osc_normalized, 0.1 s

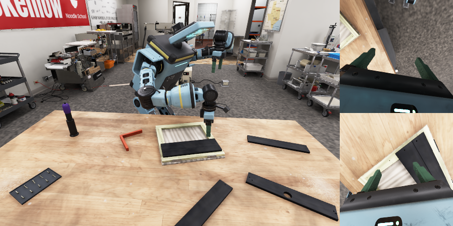R 573 -364 85, 8 6 -99, 35 -94 -3, 87. L 431 41 306, 0 0 -100, 0 100 0, 110. Base. Camera 831 -1126 594, -49 73 -47, 83 56 1

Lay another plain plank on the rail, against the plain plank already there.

[0.014, 0.029, -0.016, -0.015, 0.040, -0.025, -0.59, 0.000, 0.000, 0.000, 0.000, 0.000, 0.000, -1.00, 0.000, 0.000, 0.000]
